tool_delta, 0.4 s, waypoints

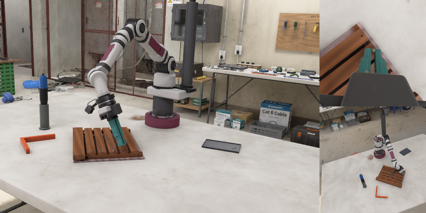R -115 409 1120, 40 89 -21, -47 0 -88, 6. Camera 468, 1 24 97, 100 -5 0

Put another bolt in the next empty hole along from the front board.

R498501506500500500494
